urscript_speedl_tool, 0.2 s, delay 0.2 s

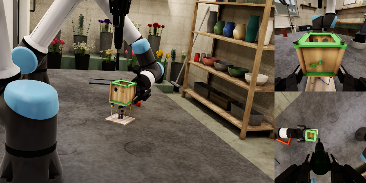R -56 61 1126, 0 100 -2, -36 -1 -93, 35. L -10 357 1205, -44 26 -86, -89 -1 45, 74. Camera 439, 3 26 97, 100 -10 0

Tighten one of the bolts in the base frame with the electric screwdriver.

speedl(in_tool([-0.024, -0.035, 0.075, 0.02, -0.01, -0.13]), a=5) # right
rq_move(180) # right
speedl(in_tool([0.000, 0.000, 0.000, 0.00, 0.00, 0.00]), a=5) # left
rq_move(62) # left
